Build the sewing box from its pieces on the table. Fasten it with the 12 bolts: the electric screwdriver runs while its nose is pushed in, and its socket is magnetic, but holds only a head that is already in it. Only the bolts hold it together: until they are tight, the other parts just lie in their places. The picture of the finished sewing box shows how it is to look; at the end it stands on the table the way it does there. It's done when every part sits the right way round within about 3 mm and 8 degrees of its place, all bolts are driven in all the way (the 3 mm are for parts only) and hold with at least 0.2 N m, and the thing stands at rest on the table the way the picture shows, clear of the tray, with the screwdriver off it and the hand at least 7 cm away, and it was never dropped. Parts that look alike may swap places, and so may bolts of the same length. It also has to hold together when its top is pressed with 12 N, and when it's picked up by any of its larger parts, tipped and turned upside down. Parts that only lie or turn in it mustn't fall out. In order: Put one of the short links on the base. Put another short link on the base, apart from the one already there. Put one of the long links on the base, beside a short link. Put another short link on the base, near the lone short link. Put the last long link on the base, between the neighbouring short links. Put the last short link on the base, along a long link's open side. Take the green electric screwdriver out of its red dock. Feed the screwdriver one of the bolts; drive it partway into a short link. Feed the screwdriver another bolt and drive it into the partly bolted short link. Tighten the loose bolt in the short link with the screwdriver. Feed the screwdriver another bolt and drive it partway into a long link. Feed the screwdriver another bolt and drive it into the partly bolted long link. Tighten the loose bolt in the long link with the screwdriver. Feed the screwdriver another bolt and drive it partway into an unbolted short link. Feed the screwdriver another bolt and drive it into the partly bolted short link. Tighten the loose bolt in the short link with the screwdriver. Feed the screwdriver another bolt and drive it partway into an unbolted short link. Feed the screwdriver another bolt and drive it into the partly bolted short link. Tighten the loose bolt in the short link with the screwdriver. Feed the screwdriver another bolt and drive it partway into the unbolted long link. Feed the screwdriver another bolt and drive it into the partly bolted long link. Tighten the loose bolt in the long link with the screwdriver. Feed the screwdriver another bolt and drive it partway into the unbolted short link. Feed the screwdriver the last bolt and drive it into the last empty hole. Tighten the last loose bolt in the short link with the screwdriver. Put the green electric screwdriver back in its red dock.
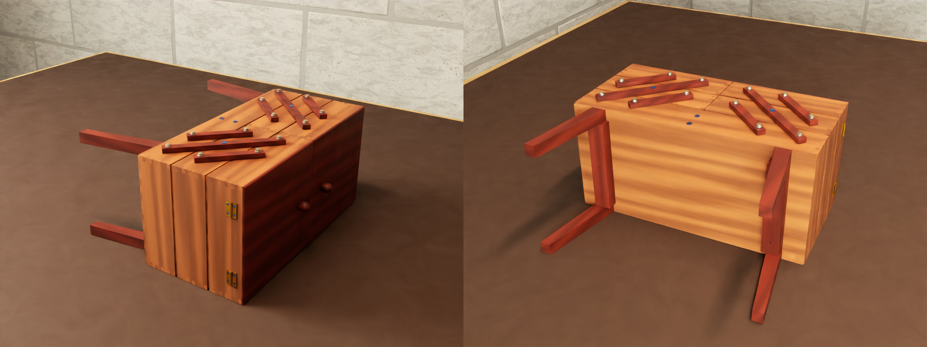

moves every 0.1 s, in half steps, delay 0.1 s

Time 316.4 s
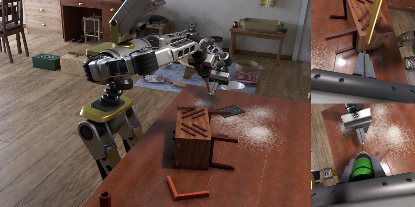C524 R561637646529581551587501450037e494598567 L573671666462565435413500550002e551622760

hold
hold
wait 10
R501500503
R502504504
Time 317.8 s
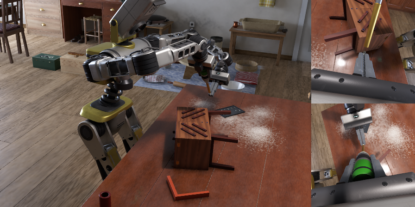C524 R561637646529581551587501450037e495598567 L572671666462565435413500550002e552622759

R505508508
R506508510
R504508509
R503506507
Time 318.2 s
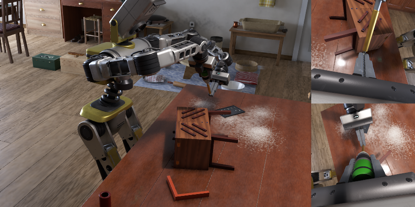C524 R562639648529581551587501450037e496599569 L572671666462566435413500550002e552622759

R503508507
R503510507 L498496499
R502512508
R502512508
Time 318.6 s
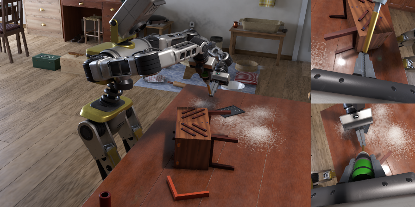C524 R563641649528581551587501450037e497599569 L573671666462566435413499550001e552622759

R502512508
R501512505
R501510505
R501506505
